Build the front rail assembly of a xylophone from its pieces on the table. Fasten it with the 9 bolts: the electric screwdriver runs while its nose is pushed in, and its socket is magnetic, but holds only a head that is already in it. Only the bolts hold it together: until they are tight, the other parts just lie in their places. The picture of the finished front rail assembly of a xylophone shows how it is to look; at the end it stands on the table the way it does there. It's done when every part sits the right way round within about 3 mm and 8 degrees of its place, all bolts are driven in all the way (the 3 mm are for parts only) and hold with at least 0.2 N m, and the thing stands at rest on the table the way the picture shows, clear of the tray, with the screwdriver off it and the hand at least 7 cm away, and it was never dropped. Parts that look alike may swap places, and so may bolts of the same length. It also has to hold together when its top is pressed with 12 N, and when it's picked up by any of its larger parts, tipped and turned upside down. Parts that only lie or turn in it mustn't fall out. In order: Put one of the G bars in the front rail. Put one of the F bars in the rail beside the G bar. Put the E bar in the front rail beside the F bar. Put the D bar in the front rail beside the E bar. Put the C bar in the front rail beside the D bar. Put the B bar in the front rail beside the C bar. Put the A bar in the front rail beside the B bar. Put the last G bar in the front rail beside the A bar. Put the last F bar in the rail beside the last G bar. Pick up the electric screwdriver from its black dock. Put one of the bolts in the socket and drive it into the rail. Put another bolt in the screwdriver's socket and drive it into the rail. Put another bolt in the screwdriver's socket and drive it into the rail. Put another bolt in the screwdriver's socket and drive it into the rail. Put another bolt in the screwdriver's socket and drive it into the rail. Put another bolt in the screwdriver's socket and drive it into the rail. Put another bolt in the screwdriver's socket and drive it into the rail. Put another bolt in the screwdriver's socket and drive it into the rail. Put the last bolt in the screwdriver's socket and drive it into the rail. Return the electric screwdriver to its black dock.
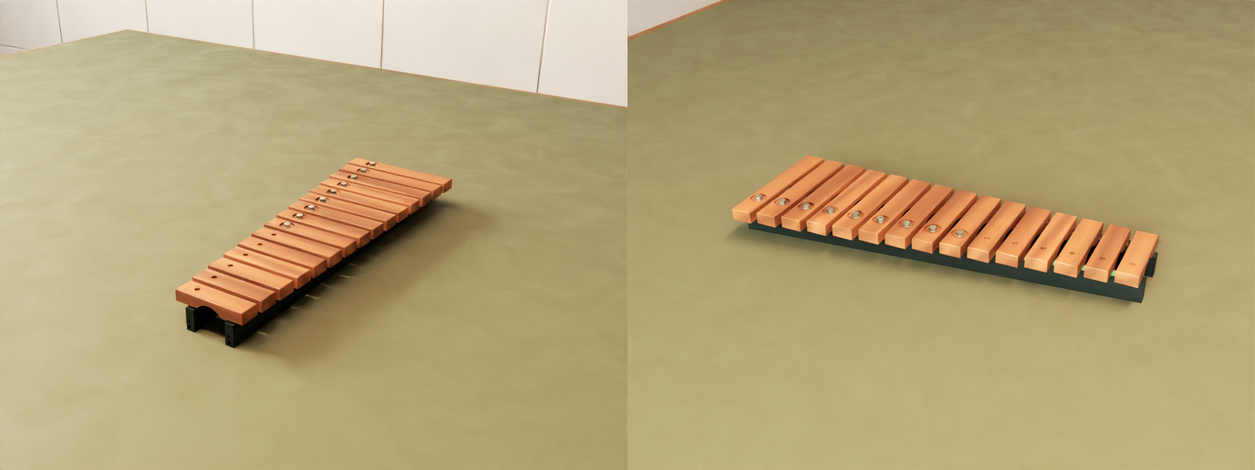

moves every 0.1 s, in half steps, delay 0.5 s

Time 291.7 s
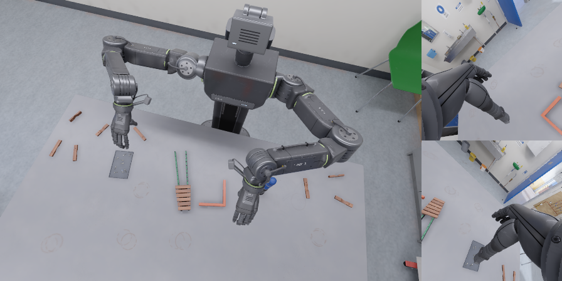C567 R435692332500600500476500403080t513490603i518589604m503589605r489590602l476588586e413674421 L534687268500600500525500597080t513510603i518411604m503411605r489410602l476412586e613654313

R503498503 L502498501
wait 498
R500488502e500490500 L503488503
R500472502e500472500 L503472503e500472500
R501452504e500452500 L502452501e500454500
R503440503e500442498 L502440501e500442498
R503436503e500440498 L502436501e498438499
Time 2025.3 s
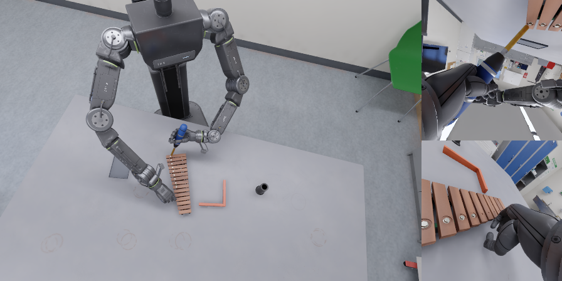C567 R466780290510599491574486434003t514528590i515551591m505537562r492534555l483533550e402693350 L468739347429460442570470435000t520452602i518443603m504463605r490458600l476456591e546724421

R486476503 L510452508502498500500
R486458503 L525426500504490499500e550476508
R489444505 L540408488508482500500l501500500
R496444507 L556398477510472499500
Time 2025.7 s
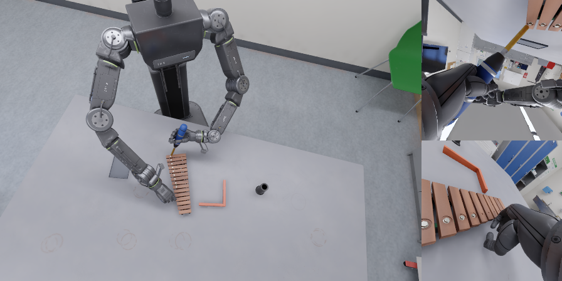C567 R466780290510599491574486434003t514528590i515551591m505537562r492534555l483533550e402693350 L468739347429460442570470435000t520452602i518443603m503461606r490458600l476456591e546724421

R498454507 L566396469512466499500
R500472506 L572398465515462500500
R499486504 L575400462516460500500l501501500
L578404459516460500500
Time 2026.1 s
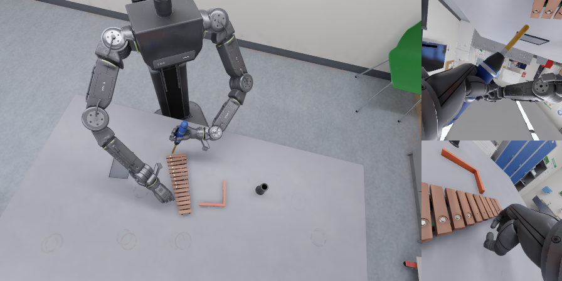C567 R464775290510599491574487434003t514528590i515551591m505537562r492534555l483533550e399691350 L471731346431461439572471437000t520452602i518443603m504462605r490458600l475455591e550722423

L580412459516458500500
L582422456516458500500
L579434455516456500500
L580448451516456500500
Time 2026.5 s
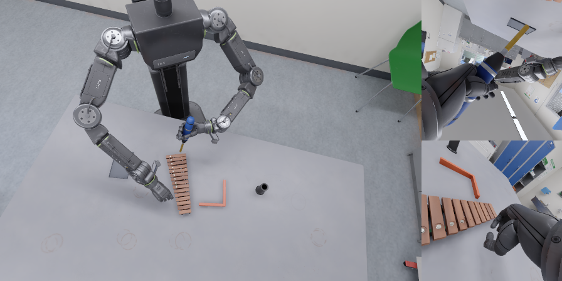C567 R463769290510599491574486434003t514528590i515551591m505537562r492534555l483533550e393688350 L482714340444467424583475450000t520452602i518443603m504462605r490458600l476455591e562715426

L580464449516456500500
L580480449516456500500m501506497
L580496449518456499500
L580512449518456499500m500507496
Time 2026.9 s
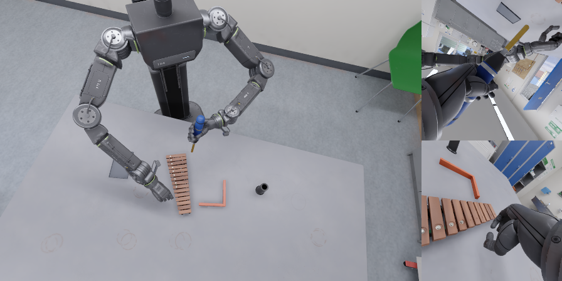C567 R463768290510599491574487434003t514528590i515551591m505537562r492534555l483533550e393687350 L497699332465476409593479470000t520452602i518443603m504462605r490458600l477455591e572704428

L580526449518456499500i500507499m499510494
L580542449518456497500
L578554449518458497500m500506497
L576564450518458497500m500500501
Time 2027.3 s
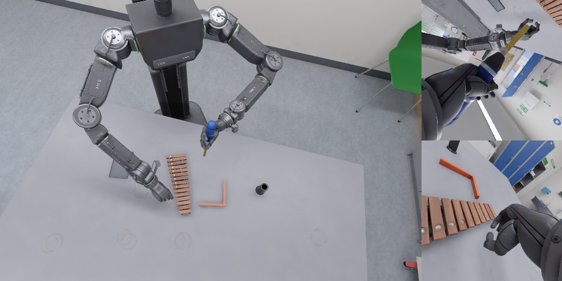C567 R463768290510599491574487434003t514528590i515551591m505537562r492534555l483533550e393687350 L511694322490485402598480493000t520452602i518443603m505462605r490458600l477455591e578692426

L574572450518458499500m500498502
L574578450518456499500m500498502
L568580452518460499500m501504498
L554570461516468500500m501507496
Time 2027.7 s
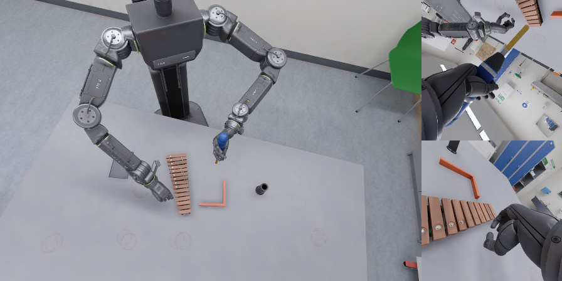C567 R463768290510599491574487434003t514528590i515551591m505537562r492534555l483533550e393688350 L526700313516495401597480516000t520452602i518443603m504465603r490458600l477456591e580685423

L537552474512478499500
L519528487506486500500
L507512496504494499500
hold
